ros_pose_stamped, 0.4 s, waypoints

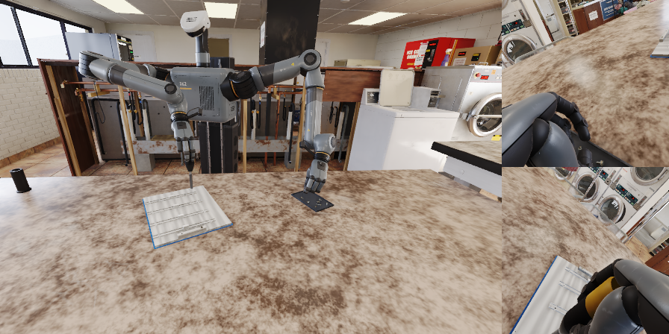R 387 82 933, 1 3 -100, 82 57 3, 27, tips 17 27 123, 26 70 125, 6 70 124, -14 42 56. L 293 538 801, 6 -30 -95, -98 -18 -1, 1, tips 17 -34 107, 25 -59 109, 6 -44 75, -13 -40 66. Base. Camera 1150 525 1245, -90 -23 -38, -26 97 2
right_pose: {position: {x: 0.3872, y: 0.0823, z: 0.9331}, orientation: {x: -0.463, y: -0.886, z: -0.017, w: 0.002}}
right_gripper: {position: 0.0266}
right_thumb: {thumb_x: 0.0170, thumb_y: 0.0270, thumb_z: 0.1231}
right_index: {index_x: 0.0256, index_y: 0.0702, index_z: 0.1245}
right_middle: {middle_x: 0.0056, middle_y: 0.0701, middle_z: 0.1239}
right_ring: {ring_x: -0.0135, ring_y: 0.0424, ring_z: 0.0564}
left_pose: {position: {x: 0.2931, y: 0.5385, z: 0.8013}, orientation: {x: 0.758, y: -0.634, z: 0.122, w: 0.098}}
left_gripper: {position: 0.0013}
left_thumb: {thumb_x: 0.0172, thumb_y: -0.0337, thumb_z: 0.1071}
left_index: {index_x: 0.0251, index_y: -0.0594, index_z: 0.1092}
left_middle: {middle_x: 0.0056, middle_y: -0.0436, middle_z: 0.0749}
left_ring: {ring_x: -0.0131, ring_y: -0.0401, ring_z: 0.0663}
base: {forward: 0.0000, left: 0.0000, turn_left: 0.000}

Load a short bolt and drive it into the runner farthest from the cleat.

right_pose: {position: {x: 0.3879, y: 0.0827, z: 0.9281}, orientation: {x: -0.463, y: -0.886, z: -0.018, w: 0.002}}
right_gripper: {position: 0.0113}
right_thumb: {thumb_x: 0.0210, thumb_y: 0.0603, thumb_z: 0.1098}
right_index: {index_x: 0.0256, index_y: 0.0542, index_z: 0.1195}
right_middle: {middle_x: 0.0046, middle_y: 0.0521, middle_z: 0.1159}
right_ring: {ring_x: -0.0134, ring_y: 0.0425, ring_z: 0.0563}
left_pose: {position: {x: 0.2879, y: 0.5376, z: 0.7816}, orientation: {x: 0.757, y: -0.636, z: 0.118, w: 0.088}}
left_thumb: {thumb_x: 0.0173, thumb_y: -0.0342, thumb_z: 0.1071}
left_index: {index_x: 0.0252, index_y: -0.0595, index_z: 0.1084}
left_middle: {middle_x: 0.0056, middle_y: -0.0437, middle_z: 0.0747}
left_ring: {ring_x: -0.0133, ring_y: -0.0402, ring_z: 0.0662}
